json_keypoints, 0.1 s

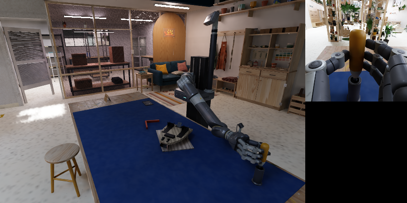R 338 860 171, 12 99 2, 99 -12 0, 29, tips 0 -26 174, 30 26 178, 0 26 178, -30 26 178. Base. Camera 1134 1188 690, -47 -82 -33, -86 50 -2
{"arm": {"points": [323.9, 741.2, 168.0, 313.9, 863.2, 170.9, 362.1, 857.5, 171.0], "thumb": [0.0, -25.5, 174.3], "index": [30.3, 26.2, 177.6], "middle": [0.0, 26.3, 177.6], "ring": [-30.3, 26.3, 177.7]}, "base": [0.0, 0.0, 0.000]}

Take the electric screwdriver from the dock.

{"arm": {"points": [323.3, 741.2, 171.3, 320.2, 862.3, 175.0, 354.0, 858.4, 175.1], "thumb": [0.0, -1.6, 164.3], "index": [30.3, 12.6, 173.7], "middle": [0.0, 12.7, 173.6], "ring": [-30.3, 12.8, 173.4]}}
